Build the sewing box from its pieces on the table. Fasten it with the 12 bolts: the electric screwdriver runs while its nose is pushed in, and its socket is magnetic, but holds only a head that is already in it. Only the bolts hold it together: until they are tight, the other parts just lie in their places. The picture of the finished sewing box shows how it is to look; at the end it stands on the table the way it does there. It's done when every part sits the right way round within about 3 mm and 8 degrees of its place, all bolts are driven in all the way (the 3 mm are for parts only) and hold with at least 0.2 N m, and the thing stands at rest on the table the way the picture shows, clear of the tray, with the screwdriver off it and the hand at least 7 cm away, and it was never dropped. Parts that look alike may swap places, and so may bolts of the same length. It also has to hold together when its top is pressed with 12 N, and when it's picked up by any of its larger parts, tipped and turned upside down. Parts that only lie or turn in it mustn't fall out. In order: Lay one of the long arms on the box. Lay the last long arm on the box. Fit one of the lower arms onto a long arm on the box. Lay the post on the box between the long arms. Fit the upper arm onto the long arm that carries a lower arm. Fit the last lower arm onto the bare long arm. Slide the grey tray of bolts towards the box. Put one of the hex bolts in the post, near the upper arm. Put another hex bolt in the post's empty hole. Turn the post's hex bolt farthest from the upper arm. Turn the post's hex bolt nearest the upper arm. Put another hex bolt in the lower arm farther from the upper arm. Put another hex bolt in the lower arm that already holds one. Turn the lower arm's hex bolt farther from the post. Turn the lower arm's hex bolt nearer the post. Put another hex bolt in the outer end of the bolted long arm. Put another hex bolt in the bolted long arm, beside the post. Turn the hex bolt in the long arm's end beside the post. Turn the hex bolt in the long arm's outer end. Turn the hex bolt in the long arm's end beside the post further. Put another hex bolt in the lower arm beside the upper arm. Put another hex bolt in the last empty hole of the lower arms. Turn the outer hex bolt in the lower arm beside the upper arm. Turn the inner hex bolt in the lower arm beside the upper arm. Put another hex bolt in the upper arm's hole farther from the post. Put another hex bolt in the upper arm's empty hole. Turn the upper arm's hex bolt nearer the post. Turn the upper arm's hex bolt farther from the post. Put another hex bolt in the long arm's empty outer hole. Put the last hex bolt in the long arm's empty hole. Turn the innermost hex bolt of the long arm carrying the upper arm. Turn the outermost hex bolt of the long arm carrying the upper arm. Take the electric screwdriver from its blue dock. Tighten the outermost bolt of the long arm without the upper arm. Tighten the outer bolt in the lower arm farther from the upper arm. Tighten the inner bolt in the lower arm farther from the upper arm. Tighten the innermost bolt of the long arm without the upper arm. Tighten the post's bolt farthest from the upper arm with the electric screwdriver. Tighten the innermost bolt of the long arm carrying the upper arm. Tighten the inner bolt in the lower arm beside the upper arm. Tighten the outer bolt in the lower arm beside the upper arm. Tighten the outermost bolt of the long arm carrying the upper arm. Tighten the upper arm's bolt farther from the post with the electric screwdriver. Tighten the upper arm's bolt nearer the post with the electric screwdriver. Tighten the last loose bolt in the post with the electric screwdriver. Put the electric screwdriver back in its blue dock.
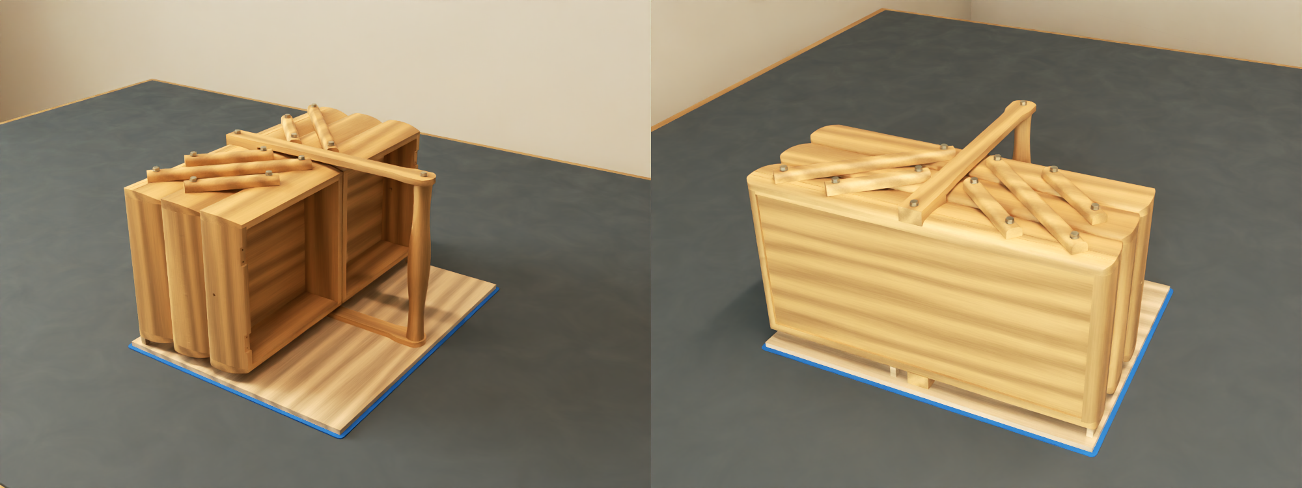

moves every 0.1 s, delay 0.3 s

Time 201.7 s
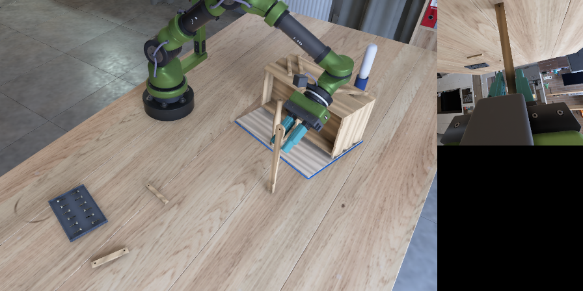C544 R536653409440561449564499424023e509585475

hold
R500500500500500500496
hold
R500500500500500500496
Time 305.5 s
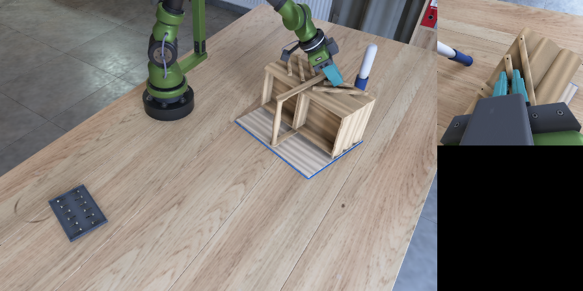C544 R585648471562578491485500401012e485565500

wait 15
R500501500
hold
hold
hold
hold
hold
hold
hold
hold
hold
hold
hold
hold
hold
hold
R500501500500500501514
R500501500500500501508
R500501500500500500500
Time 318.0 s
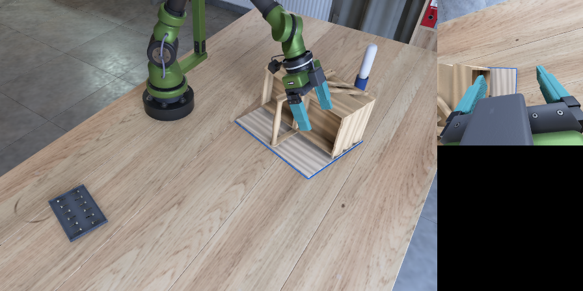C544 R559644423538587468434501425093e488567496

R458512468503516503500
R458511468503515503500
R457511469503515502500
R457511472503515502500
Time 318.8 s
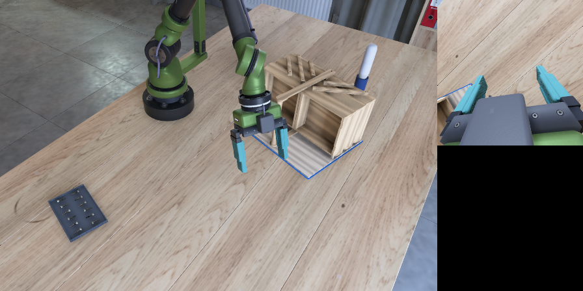C544 R524653394515592464407501462093e494571484

R452512484504516501500
R451512487504515501500
R451512489504515501500e500509481
R450511490503515500500
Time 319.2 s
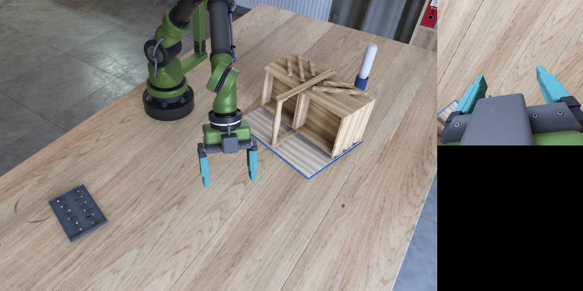C544 R504657385506594468401501485093e495574476

R451511492503516500500
R451512495504516500500
R452512497504515499500
R450511498504515499500
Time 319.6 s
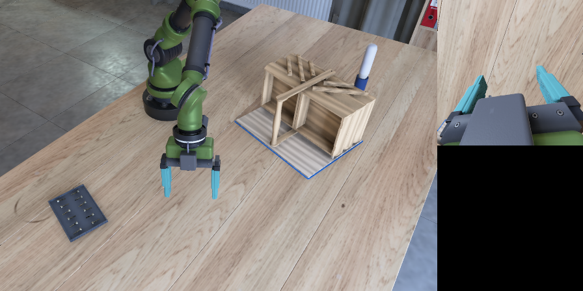C544 R483662380499596472400501508093e494578467

R450510500504515499500
R450510502504516499500
R449510505503516499500e486511480
R449511507503515498500
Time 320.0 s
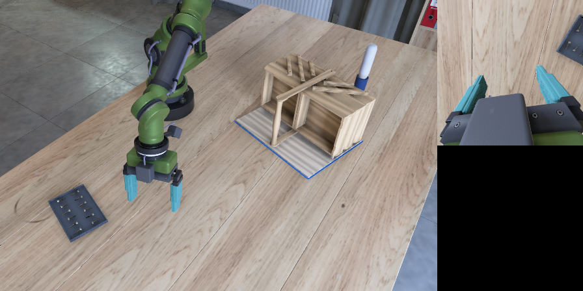C544 R462667378494598479405501530093e489581458

R450512510503515498500
R452512512503516498500
R454511514503516498500
R454510514503515498500
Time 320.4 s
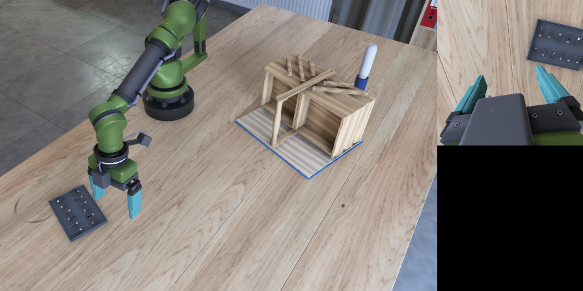C544 R440672380493599486414501552093e483585449

R459509514503513498500
R465507513502512498500
R476507509501508499500
R487509505501504500500
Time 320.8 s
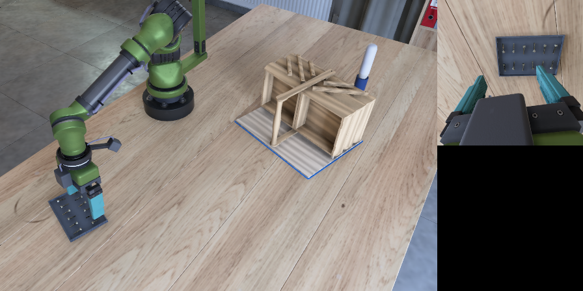C544 R420677386494600492429501570093e473589442

R495508502e499507495
hold
R500500500500500500500
hold
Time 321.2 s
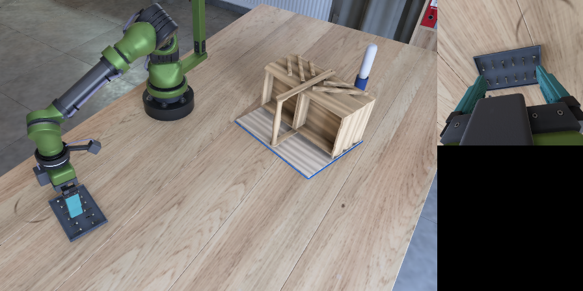C544 R409680390495600496438500578093e467592439

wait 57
R500498500500499500497
R501495500500497500507
R503494501501493499490
R505498501502487498500
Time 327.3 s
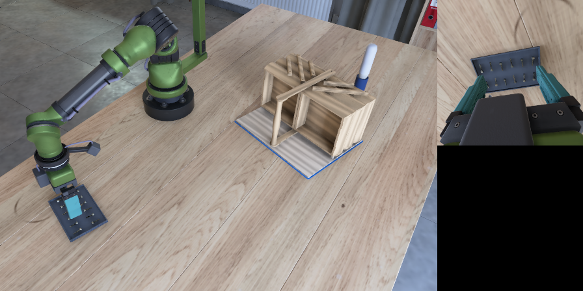C544 R409681390495600496438500579093e467593438

R506501502503483498468
R507502502503481499500
R507501502503481499460
R507501502503481498463
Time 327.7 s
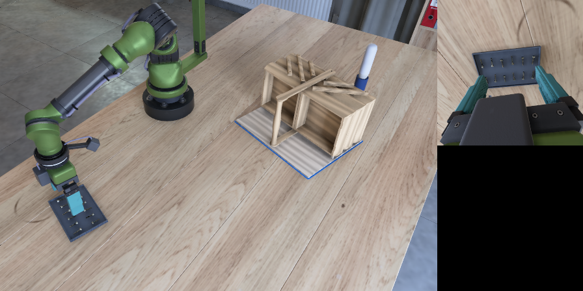C544 R410679390497600497430500571090e466591439

R507501502503481498465
R507502502503481499500
R507502502503482499484
R507502502504482499500
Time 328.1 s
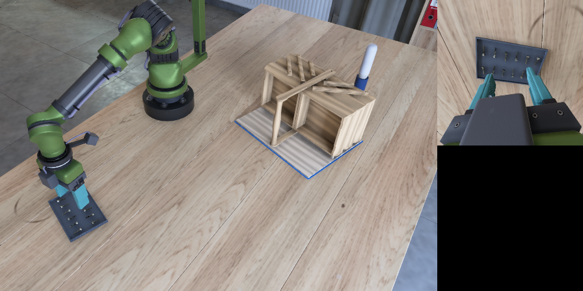C544 R413680391499600501413499549052e464590440

R507501502504481499493
R507501502503481499500
R506501502503482500494
R506503502503482500500e504501499
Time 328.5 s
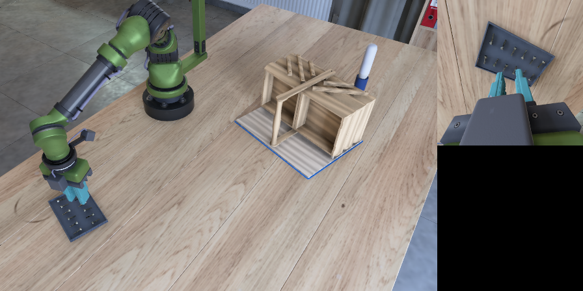C544 R416681392500600505403499523022e463589441

R505503502503481500500
R505502502504481501500
R505501502504481501500
R506501502503481501500
